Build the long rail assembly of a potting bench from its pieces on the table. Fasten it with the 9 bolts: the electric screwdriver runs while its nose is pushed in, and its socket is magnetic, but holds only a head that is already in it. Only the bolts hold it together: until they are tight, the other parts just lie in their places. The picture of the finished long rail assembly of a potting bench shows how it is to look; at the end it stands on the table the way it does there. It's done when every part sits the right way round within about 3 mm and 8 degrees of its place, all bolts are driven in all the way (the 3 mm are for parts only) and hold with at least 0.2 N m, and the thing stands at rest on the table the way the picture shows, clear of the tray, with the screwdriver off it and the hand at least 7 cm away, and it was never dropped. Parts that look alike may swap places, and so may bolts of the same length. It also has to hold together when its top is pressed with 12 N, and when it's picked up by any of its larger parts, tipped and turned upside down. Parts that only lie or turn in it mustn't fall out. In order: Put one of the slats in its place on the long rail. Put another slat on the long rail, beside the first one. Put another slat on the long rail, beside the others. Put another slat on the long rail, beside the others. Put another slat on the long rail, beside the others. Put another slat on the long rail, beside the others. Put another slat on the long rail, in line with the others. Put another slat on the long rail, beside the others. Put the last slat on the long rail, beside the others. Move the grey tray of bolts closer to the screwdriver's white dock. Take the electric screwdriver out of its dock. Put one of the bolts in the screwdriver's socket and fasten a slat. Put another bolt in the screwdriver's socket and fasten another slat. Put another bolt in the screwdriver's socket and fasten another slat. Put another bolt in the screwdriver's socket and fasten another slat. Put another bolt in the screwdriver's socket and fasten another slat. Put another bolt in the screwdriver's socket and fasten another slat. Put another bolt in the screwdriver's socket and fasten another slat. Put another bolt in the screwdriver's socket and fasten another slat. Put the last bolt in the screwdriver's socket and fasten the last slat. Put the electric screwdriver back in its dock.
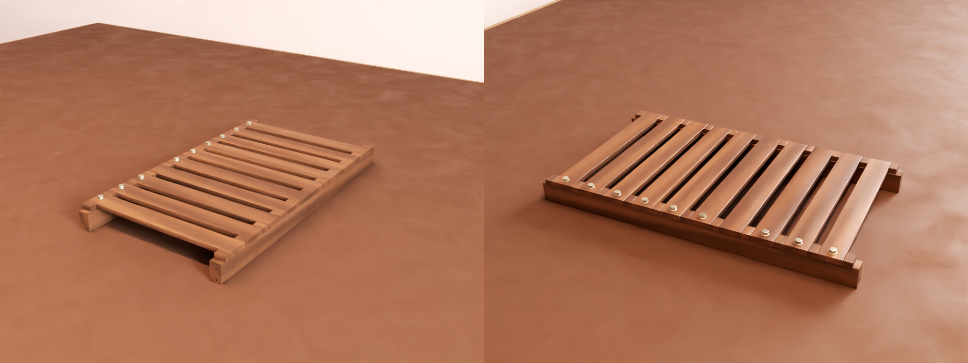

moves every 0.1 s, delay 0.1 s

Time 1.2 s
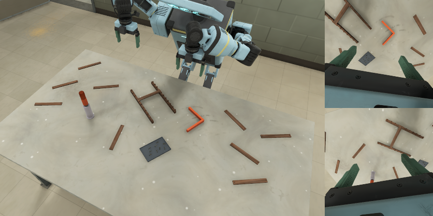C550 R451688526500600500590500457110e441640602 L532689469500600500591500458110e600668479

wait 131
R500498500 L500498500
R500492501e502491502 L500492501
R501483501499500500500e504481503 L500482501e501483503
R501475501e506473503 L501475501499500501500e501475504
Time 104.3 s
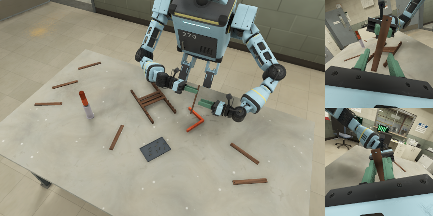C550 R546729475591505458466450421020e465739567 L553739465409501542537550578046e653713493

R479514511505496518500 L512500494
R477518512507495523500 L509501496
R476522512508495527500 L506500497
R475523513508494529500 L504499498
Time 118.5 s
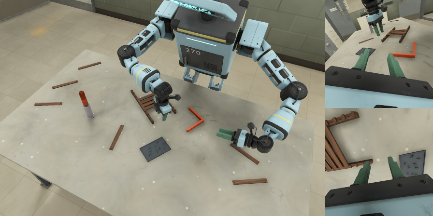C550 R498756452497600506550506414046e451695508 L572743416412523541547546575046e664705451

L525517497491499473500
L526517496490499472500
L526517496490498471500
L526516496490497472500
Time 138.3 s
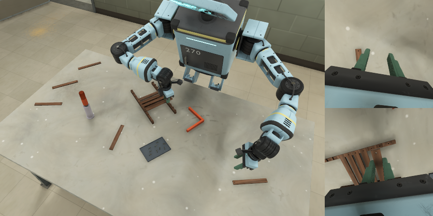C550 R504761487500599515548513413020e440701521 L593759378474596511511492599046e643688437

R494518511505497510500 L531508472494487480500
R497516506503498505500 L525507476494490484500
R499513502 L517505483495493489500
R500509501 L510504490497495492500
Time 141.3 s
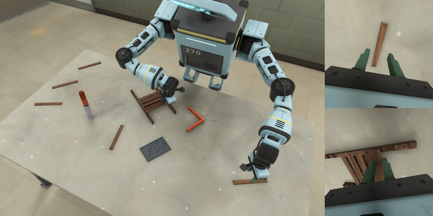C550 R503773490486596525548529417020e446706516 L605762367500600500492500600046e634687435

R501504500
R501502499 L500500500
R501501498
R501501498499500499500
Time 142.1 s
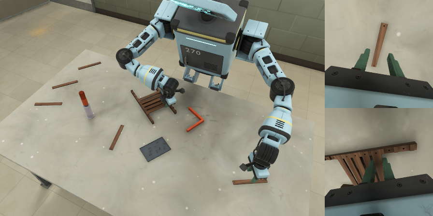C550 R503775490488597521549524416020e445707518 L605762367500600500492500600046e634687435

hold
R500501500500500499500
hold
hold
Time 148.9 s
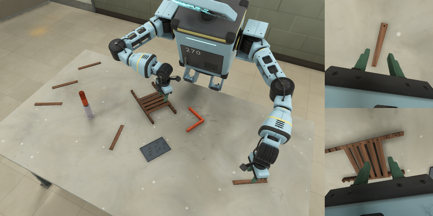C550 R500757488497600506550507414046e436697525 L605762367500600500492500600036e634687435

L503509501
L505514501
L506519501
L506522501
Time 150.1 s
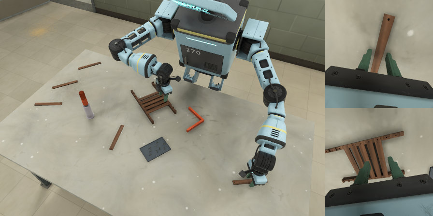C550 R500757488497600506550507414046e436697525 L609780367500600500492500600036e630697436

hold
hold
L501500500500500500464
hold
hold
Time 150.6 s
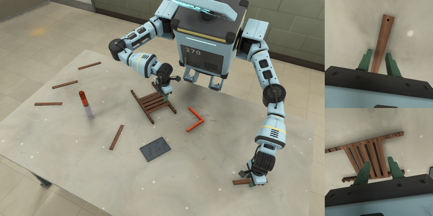C550 R500757488497600506550507414046e436697525 L609780367500600500493500600028e630698436

hold
hold
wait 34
R500500499500500499503 L500499500
R502498496500501497500 L500496500
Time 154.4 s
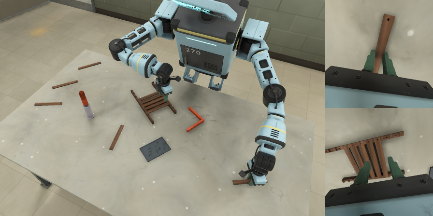C550 R500757488497600506550507414048e436697525 L609780367500600500493500600020e630697436

R505496492500503494495 L500491501
R510494485500504489500 L498484502500500501500
R515491479501505485500 L495479504500500503500
R518488473501507481500 L489476509500500508500
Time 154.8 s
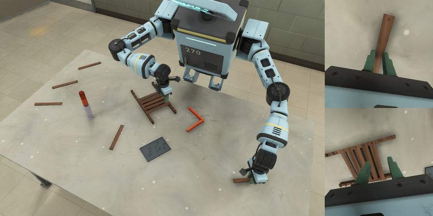C550 R504754482512599507546500411043e436698526 L608773368498600500493500600020e635693436

R521485469501508478500 L482476517500500513500
R521484468501508477500 L474479525500501519500
R521484469502507477500 L467482530501502524500
R520484468503507477500 L464484533501502527500
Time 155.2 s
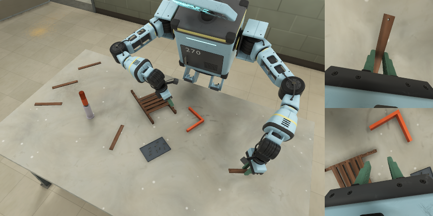C550 R513747468545589506533490406043e439703524 L597764378473596500494499600020e651689440

R519483467503507477500e510511491 L462483534500501528500
R520482468503507477500 L463483535500501529500
R519481468504507477500 L463482535500501529500e526508517
R518482468505506476500 L463481535500501529500
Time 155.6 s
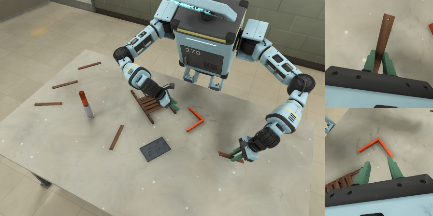C550 R522739454573568505519487403043e445708519 L581757393436577500497498600020e665692448

R517482467505506477500 L462482535500501528500
R518482467505506477500 L462482534499501528500
R519480467506505477500 L463481534499501529500
R518481468506504477500 L465481534499501529500
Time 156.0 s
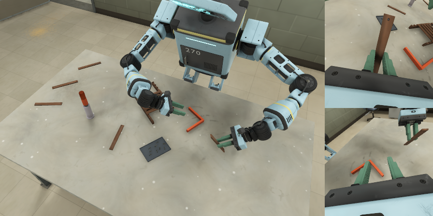C550 R530731440593538503507491401043e456715512 L565748408411545500500498600020e670699454

R517481468506504477500 L467480534499500528500
R515483471505503479500 L471481531499500525500
R513485476504502483500 L476484526499500521500
R509490482503502488500 L483489519500500516500
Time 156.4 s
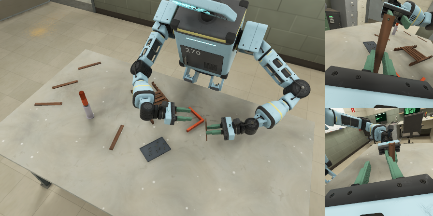C550 R536723427600508501501498400043e471717503 L552740421401510501501500600020e669714460

R505494488502502492500 L490493512500499510500
R502497495501501496500 L495497506500500505500
R501499499 L498500502500500502500
hold
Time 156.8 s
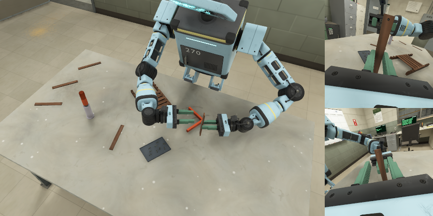C550 R538722424600500500500500400043e476717501 L549738425400500500500500600020e668720463

L500500499
hold
hold
hold
R500500500500500500490
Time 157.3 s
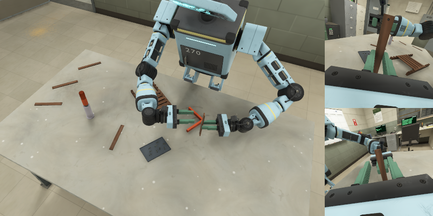C550 R538722424600500500500500400043e476717501 L549738424400500500500500600020e668720463

R501501500
R504502500
R508505500
R512507500
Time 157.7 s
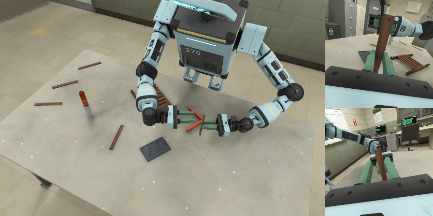C550 R540723424600500500500500400033e477717501 L549738424400500500500500600020e668720463

R516508500
R518507500
R517505500
R514503499
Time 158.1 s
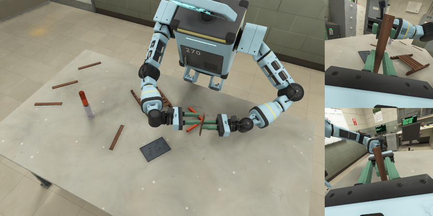C550 R547726424600500500500500400033e481719501 L549738424400500500500500600020e668720463

R510501499
R507500500
R504499500
hold
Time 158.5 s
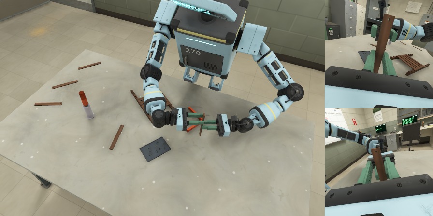C550 R550726424600500500500500400033e482720500 L549738424400500500500500600020e668720463

hold
R500500500500500500466
hold
hold
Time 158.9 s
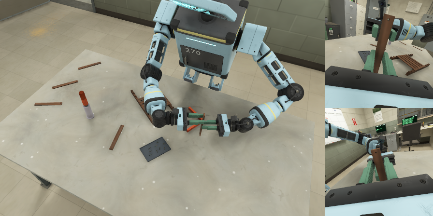C550 R550726424600500500500500400020e482720500 L549738424400500500500500600020e668720463

hold
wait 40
L500500500500500500516
hold
hold
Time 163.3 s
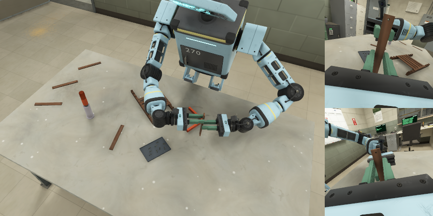C550 R550726424600500500500500400020e482720500 L549738424400500500500500600035e668720463

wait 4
R499500500 L501500500
R498500500 L504501500500500500510e503495500
R494500501 L509501500
R489502504500499502500 L514500500
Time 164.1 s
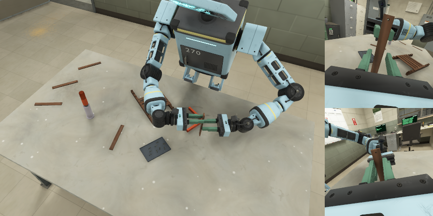C550 R550726424600500500500500400020e482719500 L550738424400500500500500600046e669718463

R485507509499498507500e480498505 L517500500
R482510516498497512500 L518500500
R480515526497495519500 L514500500
R479519533496493524500 L510499500
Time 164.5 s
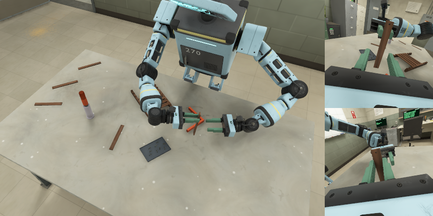C550 R543729430599514503503498400020e470718504 L558739424400500500500500600046e674716466

R478524537495492528500 L507499500
R477527539495491530500 L506501500
R476527539495490531500e468477512 L506500500
R476526539496490531500 L506500500
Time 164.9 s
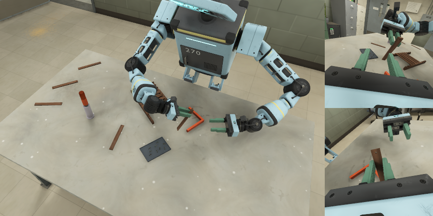C550 R533740446584554511517494402020e455712511 L561739424400500500500500600046e676715467

R476524540496489531500 L506500500
R476524540497489530500 L506500500
R474523538498489530500 L506500500
R473523537498488530500 L505501500
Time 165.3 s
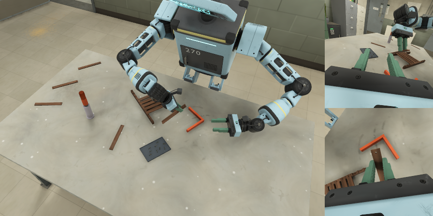C550 R522751463549585517533500406020e447703514 L563738424400500500500500600046e677713468

R473522537499488530500e497481497 L505501500
R474521535500489528500 L506500500
R477520529500490524500 L506500500
R482520523500492519500 L505501500
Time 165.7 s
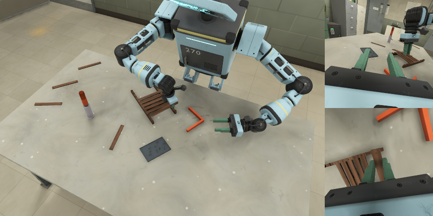C550 R510760478506598520546515412020e446697513 L566739424400500500500500600046e678712469

R489518514500495512500 L505500499
R495516507500497506500 L504500499
R498512503 L503500500
R499508501
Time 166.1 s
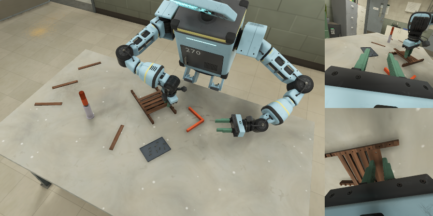C550 R506768484489597519549522416020e447699512 L568739424400500500500500600046e679712469

hold
hold
L500500500
R501500500
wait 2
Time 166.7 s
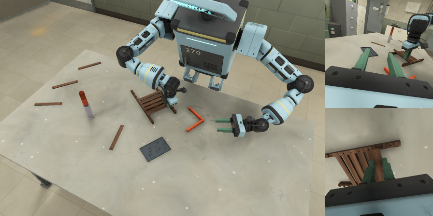C550 R506769484490598519549522416020e447700513 L568739424400500500500500600046e679711469

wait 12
R500502500501500501500
R501505500502500501500
R501507500502500501500
R501508500502500502500
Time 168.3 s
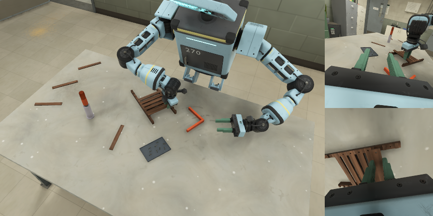C550 R506770484489597521549524416020e448700512 L568739424400500500500500600046e679711469

R501509500
R501508500
R501504499
R501501498
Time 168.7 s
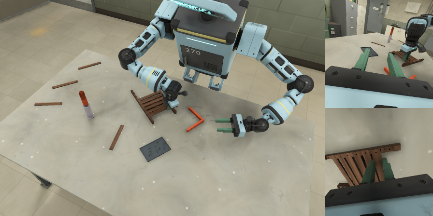C550 R507774484487597523548526416020e450702511 L568739424400500500500500600046e679711469

R501501498
R501501498499500499500
R501501499
R501502499498500498500
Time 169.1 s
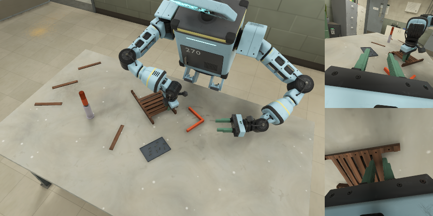C550 R507774483488597522549525416020e450703511 L568739424400500500500500600046e679711469

R501502500497500498500
R500501500498500498500
R500501500
hold
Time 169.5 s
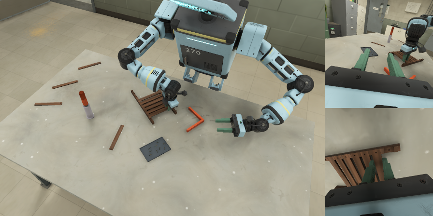C550 R507775483490598519549522416020e449703512 L568739424400500500500500600046e679711469

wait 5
R499501500
Re499497499
hold
R499501499500500500500
hold
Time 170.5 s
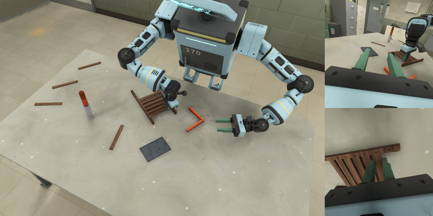C550 R507775483490598519549522416020e449702512 L568739424400500500500500600046e679712469

hold
hold
hold
R499501500500500500515
R499501500500500500507
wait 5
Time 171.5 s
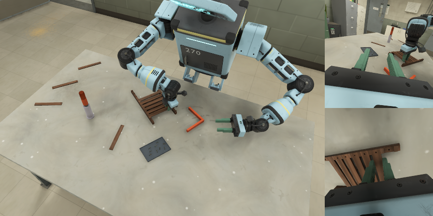C550 R507775483490598519549522416027e449702512 L568739424400500500500500600046e679712469

hold
hold
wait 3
R500497499500500500519
R500493499499500500500
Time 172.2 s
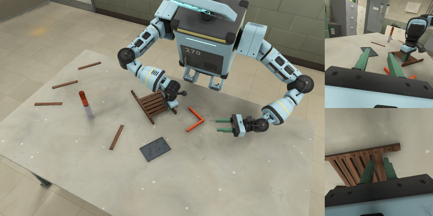C550 R507774483490598519549522416027e449702512 L568739424400500500500500600046e679712469

R499487498498500499500
R497478497496500498500
R495472497495500497500
R494470498494500496500
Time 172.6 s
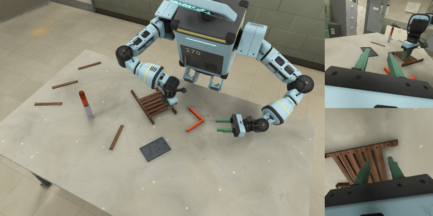C550 R506766482493599514550516415046e445698514 L568739424400500500500500600046e679712469

R494473499494500497500
R495480499495500498500e489486510
R496488500497500498500
R498494500
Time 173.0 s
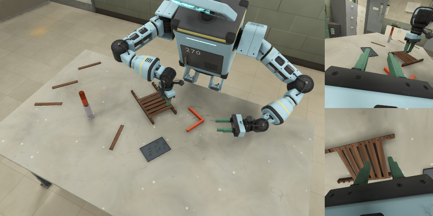C550 R503756481497600506550507414046e440692518 L568738424400500500500500600046e679711469

hold
hold
hold
hold
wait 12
